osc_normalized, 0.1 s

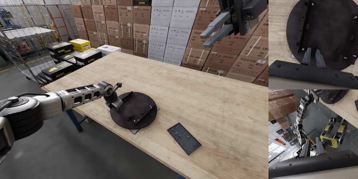R 378 -282 482, -16 78 -60, -15 -62 -77, 19. L 567 -27 46, 19 -27 -94, -83 -56 0, 17. Base. Head -13 40. Camera 123 -19 560, 75 -17 -64, -22 -97 0

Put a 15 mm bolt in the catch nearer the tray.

[0.000, 0.000, 0.000, 0.000, 0.000, 0.000, 0.66, -0.003, 0.001, 0.044, 0.000, 0.000, 0.000, 0.70, 0.000, 0.000, 0.000, 0.000, 0.000]
